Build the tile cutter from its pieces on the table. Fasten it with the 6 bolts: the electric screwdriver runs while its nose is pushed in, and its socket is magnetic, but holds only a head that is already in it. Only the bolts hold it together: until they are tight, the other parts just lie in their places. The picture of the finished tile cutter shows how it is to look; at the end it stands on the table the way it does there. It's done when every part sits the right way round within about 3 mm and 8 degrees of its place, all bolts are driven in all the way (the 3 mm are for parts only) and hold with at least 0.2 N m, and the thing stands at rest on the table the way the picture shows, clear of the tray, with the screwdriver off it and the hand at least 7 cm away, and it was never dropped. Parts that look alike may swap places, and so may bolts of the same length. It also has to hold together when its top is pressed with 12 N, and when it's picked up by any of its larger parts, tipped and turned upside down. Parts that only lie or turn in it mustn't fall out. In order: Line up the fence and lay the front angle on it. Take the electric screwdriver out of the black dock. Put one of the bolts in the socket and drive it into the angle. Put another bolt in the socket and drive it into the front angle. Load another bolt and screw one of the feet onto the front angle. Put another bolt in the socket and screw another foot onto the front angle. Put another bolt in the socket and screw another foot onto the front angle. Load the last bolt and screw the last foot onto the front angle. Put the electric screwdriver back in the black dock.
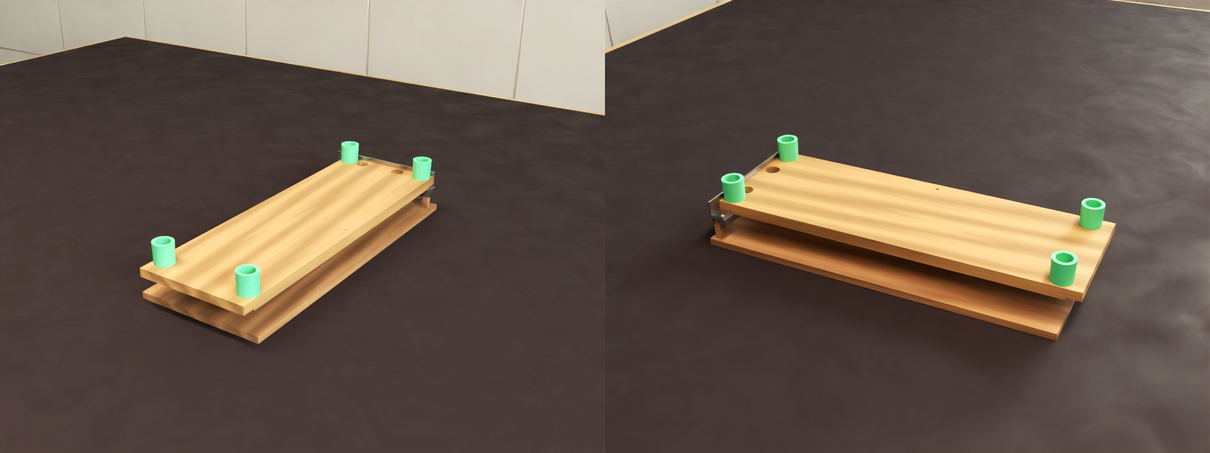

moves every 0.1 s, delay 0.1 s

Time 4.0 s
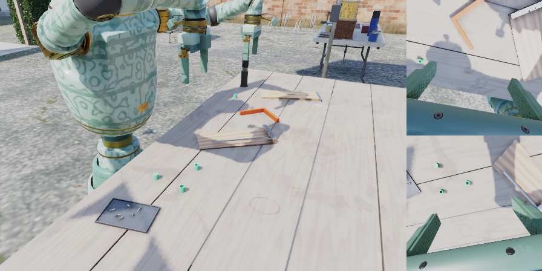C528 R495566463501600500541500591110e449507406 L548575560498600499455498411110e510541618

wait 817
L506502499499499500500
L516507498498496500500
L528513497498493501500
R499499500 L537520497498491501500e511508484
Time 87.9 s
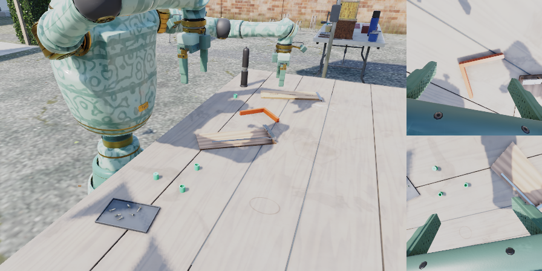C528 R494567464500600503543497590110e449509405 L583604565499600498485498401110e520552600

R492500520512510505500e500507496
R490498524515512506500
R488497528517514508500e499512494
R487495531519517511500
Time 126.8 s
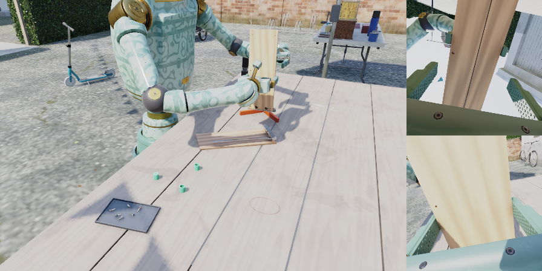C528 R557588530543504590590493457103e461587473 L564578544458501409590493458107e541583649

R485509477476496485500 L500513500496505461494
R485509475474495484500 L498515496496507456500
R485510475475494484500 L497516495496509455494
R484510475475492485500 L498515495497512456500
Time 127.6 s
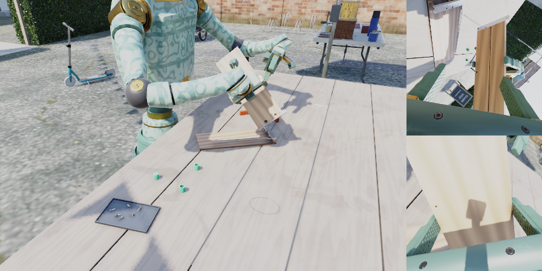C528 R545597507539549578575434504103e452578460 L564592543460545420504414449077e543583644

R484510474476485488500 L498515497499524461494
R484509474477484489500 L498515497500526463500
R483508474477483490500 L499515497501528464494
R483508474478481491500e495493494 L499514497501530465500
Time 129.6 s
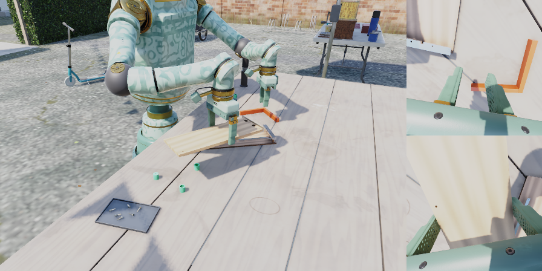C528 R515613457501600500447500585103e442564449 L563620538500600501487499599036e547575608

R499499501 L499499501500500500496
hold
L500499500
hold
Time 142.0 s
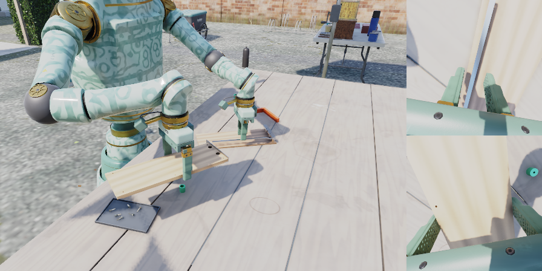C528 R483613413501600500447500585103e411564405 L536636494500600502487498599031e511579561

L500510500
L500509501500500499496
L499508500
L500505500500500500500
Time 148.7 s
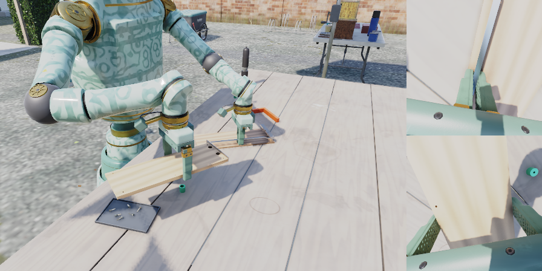C528 R483613413501600500447500585103e411564405 L534642494500600501481499598006e509582562

L478499503500484500500
L478499503500485500500
L481499503500487500500
L486500502500490500500
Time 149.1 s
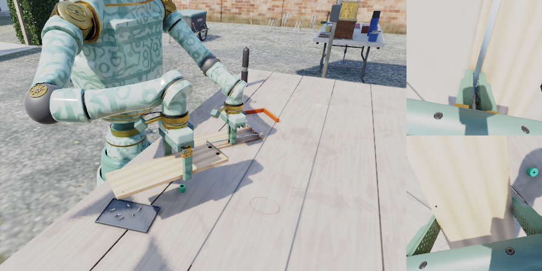C528 R483613413501600500447500585103e411564405 L525641495500600501460499592006e506586565

L491500502500493500500
L495499501
hold
hold
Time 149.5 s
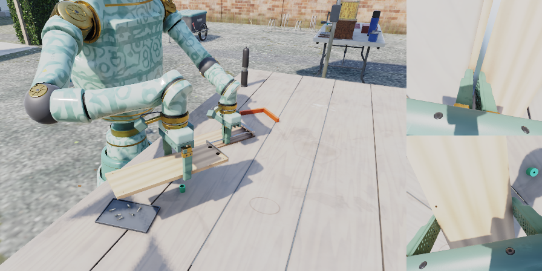C528 R483613413501600500447500585103e411564405 L521641496500600501450499587006e505588566

hold
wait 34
L500499500500500500524
hold
hold
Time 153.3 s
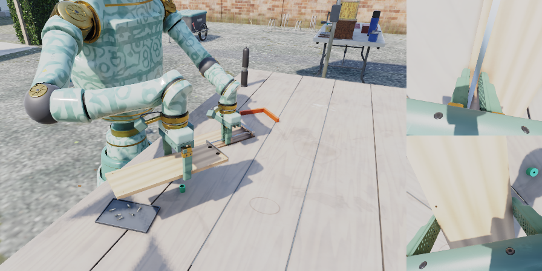C528 R483613413501600500447500585103e411564405 L521641496500600501450499587029e505588566

L499500501
hold
L499496501
L500490500
L500481500
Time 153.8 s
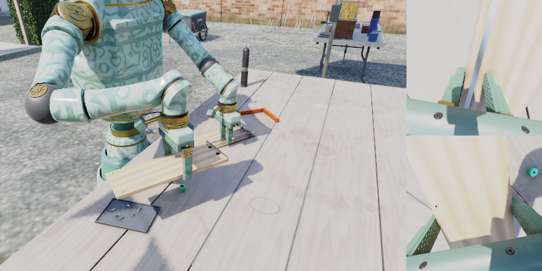C528 R483613413501600500447500585103e411564405 L521640496500600501450499587030e505588566

R500499501 L500474501500500500504
R501500504 L501472503501501500500
R502500509 L504472506501502499510
R506501520 L507477510501504498500e509493507
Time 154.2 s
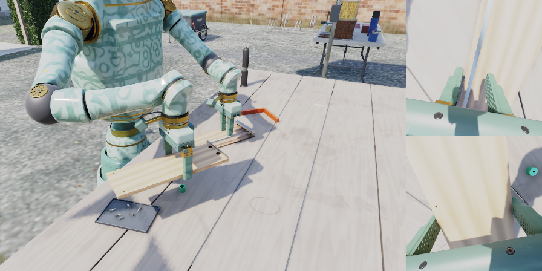C528 R484614414501600500447500585103e411564405 L521630497501600502451499587044e508584567

R509502531 L510481514501506497511
R512503541 L513485517501507496500
R513503546 L514486518501508496510
R513503548 L513486518501508496500
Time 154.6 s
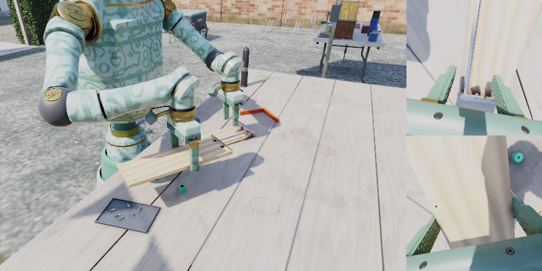C528 R488615428501600500447501585103e416566407 L526622503506600502459501591065e512582571

R513503547 L512486517501507495511
R513504548e527511517 L512486517502507495500
R513504548 L513486518502508496510
R512504547 L513486517502508496500
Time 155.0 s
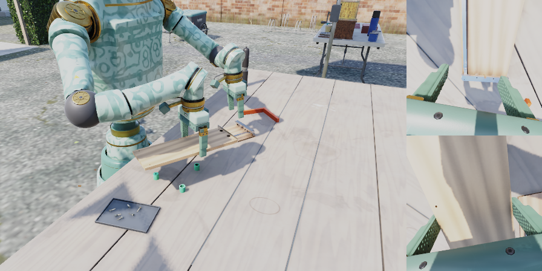C528 R494617448501600500447501585103e428570413 L532616510513599503470501595086e516578578

R513504546 L513487517502507496511
R513504546e528509525 L513486517502507496500e504495514
R513504547 L513486518502507495509
R514504549 L512486518502507495500
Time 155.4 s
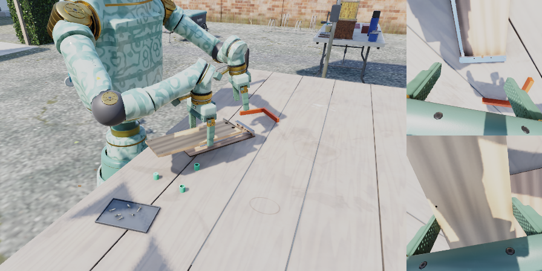C528 R499620468500600500447500585103e440574422 L538610517520598503481500598106e518575584

R514504548 L512488516502507496504
R514504546e524506533 L509494512502506497500e504493511
R513504546 L506501509502504498500
R512507541 L503508506
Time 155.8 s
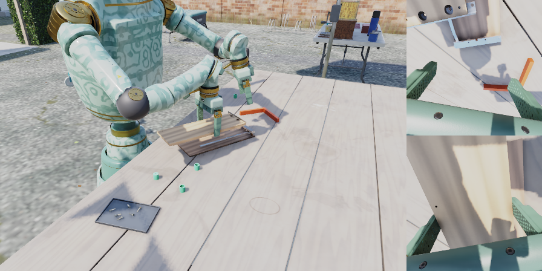C528 R506622488500600500447500585103e452576436 L542607523526597504490498600110e520573590

R509510533 L501513502
R505516522 L500514500
R503520511 L499513499
R501518504 L499510500
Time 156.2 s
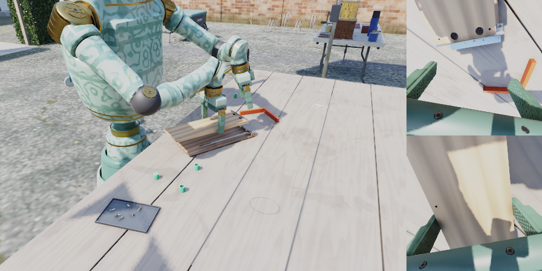C528 R509628501500600500447501585103e458578448 L543612524526597504491498600110e518575592

R499513500 L499507500
R499507499
L499501500
hold
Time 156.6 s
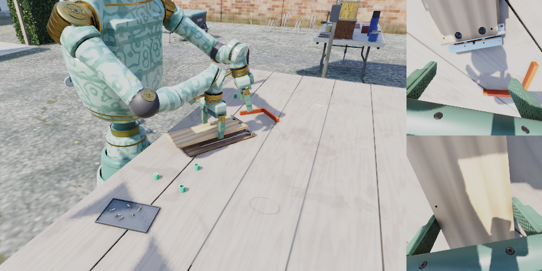C528 R509633501501600500447500585103e456581451 L543615524526596504491498600110e517577592

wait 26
R500499500
R502500501
R504500503500501500500
R508501505
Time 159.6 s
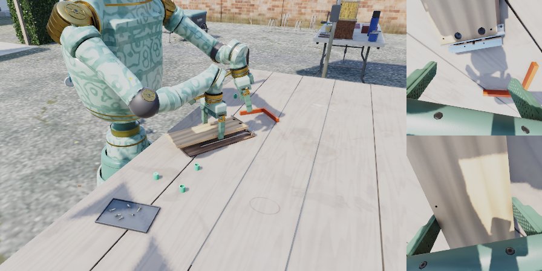C528 R510633501501600500447500585103e456581451 L543615524526596504491498600110e516577592

R511502507
R512503507
R511502506
R508502505
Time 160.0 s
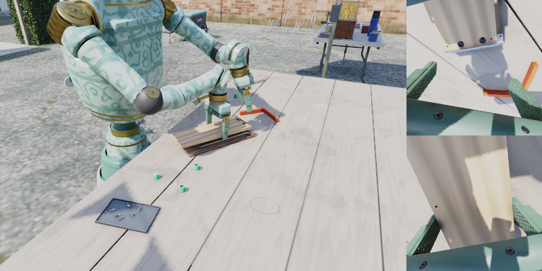C528 R514634504500600500447500585103e459581455 L543615524526596504491498600110e516577592

R505502504
R503502502
R502501501
hold
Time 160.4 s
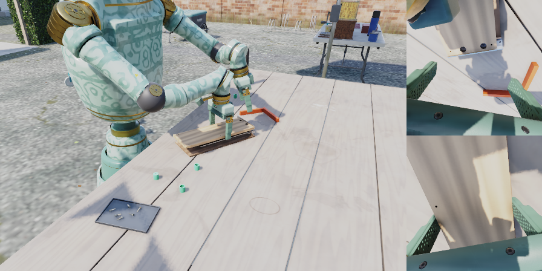C528 R517636505500600500447500585103e460580458 L543615524526596504491498600110e516577592

hold
R499499500
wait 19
R500500501
R500502501
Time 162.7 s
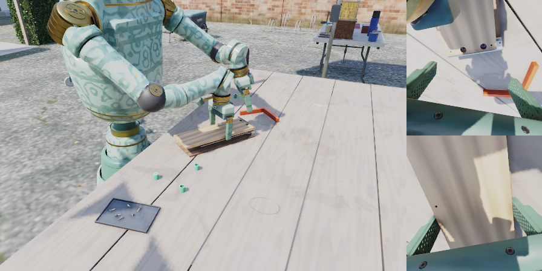C528 R517636506501600500447500585103e460580459 L543615524526596504491498600110e516577592

R499503500
R499502500
R499502500
R499503500
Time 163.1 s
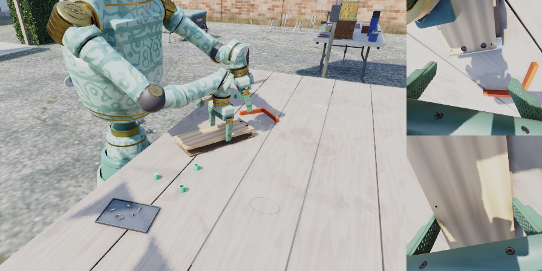C528 R517638506501600500447500585103e460581459 L543615524526596504491498600110e516577592

R499503500
R499504500499500501500
R500500500500500500500
hold
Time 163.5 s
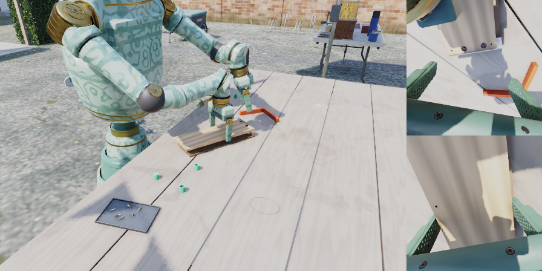C528 R517638506501600500448501585103e460581459 L543615524526596504491498600110e516577592

hold
hold
hold
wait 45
R499500500499500501514
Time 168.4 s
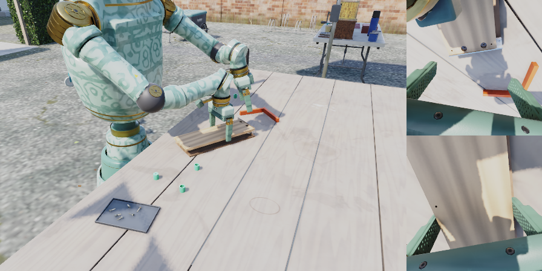C528 R517638506501600500448500585103e460581459 L543615524526596504491498600110e516577592

hold
hold
hold
R500499500 L500499501
R500496500 L500498507499498500500
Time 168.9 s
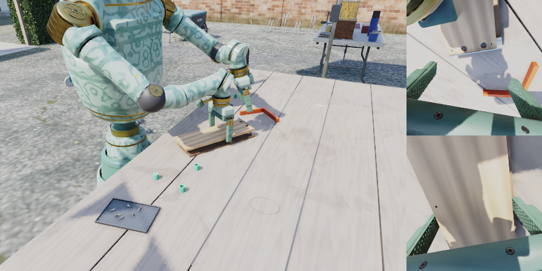C528 R517638506501600500448501585110e460581459 L543615524526596504491498600110e516577592

R499491500 L501495514498494501496
R499484500 L502492526497489501500
R499478500500500500497 L505489537497486501496
R496476496 L505488544496483502500
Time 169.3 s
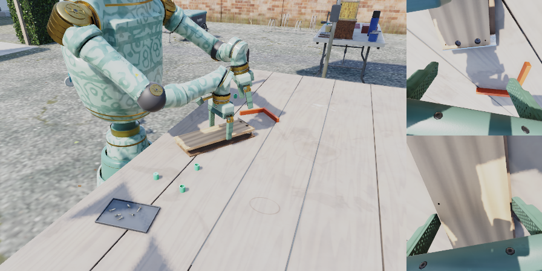C528 R517634506501600500448501585110e461580458 L543613530525597504482501598106e517576598

R491478489500499500491 L506486547496481503497
R483484478 L505486548496481503500e491483543
R476490469500498501491 L505486549496481502496
R470495463500498501500 L504487549496481502500
